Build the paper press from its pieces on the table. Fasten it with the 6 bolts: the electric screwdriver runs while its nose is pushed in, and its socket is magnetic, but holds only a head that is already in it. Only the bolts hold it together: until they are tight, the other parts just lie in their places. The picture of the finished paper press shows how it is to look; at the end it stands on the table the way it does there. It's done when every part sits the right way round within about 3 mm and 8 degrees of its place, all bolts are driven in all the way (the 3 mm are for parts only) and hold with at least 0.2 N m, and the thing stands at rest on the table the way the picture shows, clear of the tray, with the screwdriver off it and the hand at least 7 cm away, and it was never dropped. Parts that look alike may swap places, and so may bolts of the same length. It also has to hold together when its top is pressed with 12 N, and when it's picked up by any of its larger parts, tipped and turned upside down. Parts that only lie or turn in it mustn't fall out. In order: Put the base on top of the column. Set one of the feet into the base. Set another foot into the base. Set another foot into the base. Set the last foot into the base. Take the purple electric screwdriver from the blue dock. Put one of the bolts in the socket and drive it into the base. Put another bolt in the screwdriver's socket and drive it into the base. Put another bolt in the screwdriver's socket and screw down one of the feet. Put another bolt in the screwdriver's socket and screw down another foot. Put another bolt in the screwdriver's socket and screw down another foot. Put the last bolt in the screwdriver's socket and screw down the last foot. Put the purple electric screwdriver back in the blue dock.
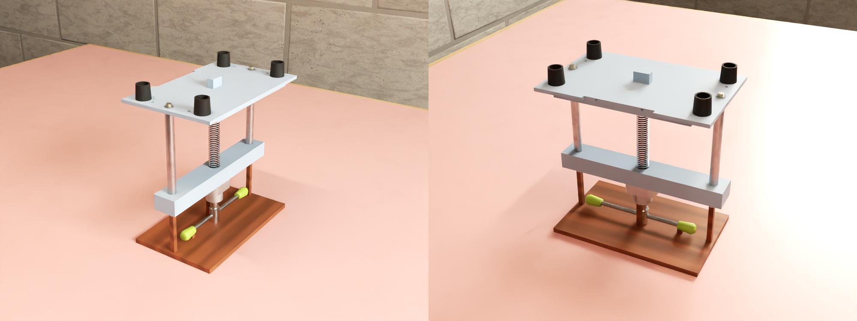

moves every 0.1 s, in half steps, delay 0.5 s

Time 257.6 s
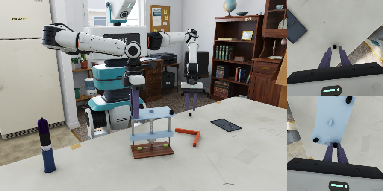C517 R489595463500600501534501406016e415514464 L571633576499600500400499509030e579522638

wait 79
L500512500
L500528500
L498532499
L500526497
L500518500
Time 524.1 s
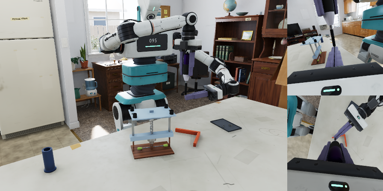C517 R551565526500600501565501424037e481511504 L552595525402514484484500599002e618568610

R500500500501524498500
hold
hold
hold
hold
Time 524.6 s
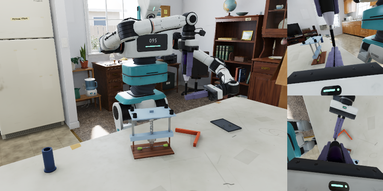C517 R552565527500600501522501403037e481509504 L552595525402514484484500599002e618568610

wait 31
R500496500
R500488500
R501482498
R497484497
R495490496
R495494496
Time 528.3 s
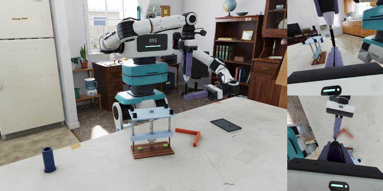C517 R552565527501600501520501402037e481509504 L552594525402514484484500599002e618568610

R497496497
R496496499 L500502500
hold
hold
R500498500
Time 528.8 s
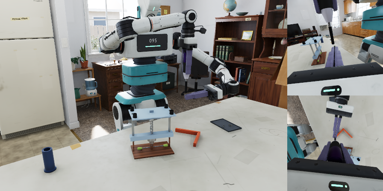C517 R551563526501600501520501402037e480508504 L551594525402514484484500599002e618568610

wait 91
R501502503
R504506508
R504506508
R501504504 L499498502
R499502502
R500500500 L500500500
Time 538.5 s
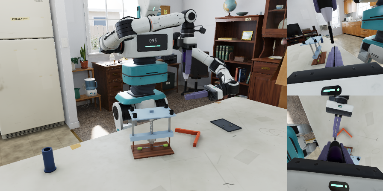C517 R551563525501600501520501402037e480508504 L551594525402514484484499599002e618568610

hold
R502500501
R500500500
hold
R500498500
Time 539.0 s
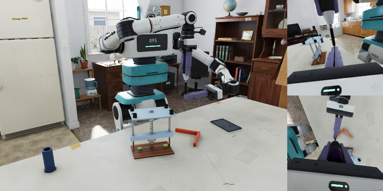C517 R552565527501600501520501402037e480509504 L551594525402514484484499599002e618568610

R500500500
hold
R500500500
hold
R500500500
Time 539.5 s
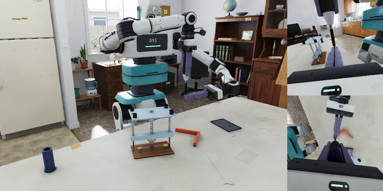C517 R552565527501600501520501402037e480509504 L551594525402514484484499599002e618568610

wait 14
R499496502
hold
hold
hold
R500500500
hold
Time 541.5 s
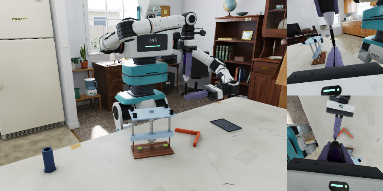C517 R552565527501600501520501402037e480509504 L551594525402514484484500599002e618568610

R500502500
hold
hold
hold
hold
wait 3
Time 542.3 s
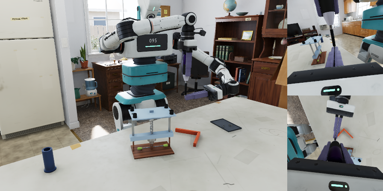C517 R552565527501600501520501402037e480509504 L551595525402514484484500599002e618568610

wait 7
R500500500500486500500
R500500500500464500500
R500502500500450500500
R500502500500446500500
R500500500500446500500
R500500500499448502500
R500500500497448501500
R500500500498446499500
R498500499500446500500
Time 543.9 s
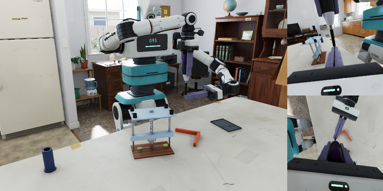C517 R552565527501600501546501411037e481510504 L551595525402514484484500599002e618568610

R498502499500448500500
R500502500500448500500
R500502500500446500500
R500502500499460502500
hold
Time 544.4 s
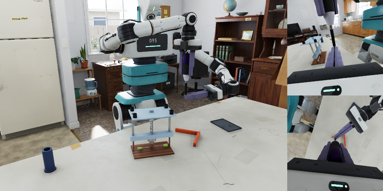C517 R551565526500600501584500446037e481512504 L551595525402514484484500599001e618568610

R500500500
hold
hold
hold
hold
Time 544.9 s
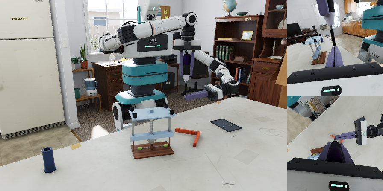C517 R551566526500600501599501485037e482513504 L551595525402515484484499599002e618568610

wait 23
R500500500500502500500
R500500500500522500500
R500500500498544499500
R500500500498552499500
R500500500500552500500
R500500500500552500500
R499500502498554499500
R499500502498554499500
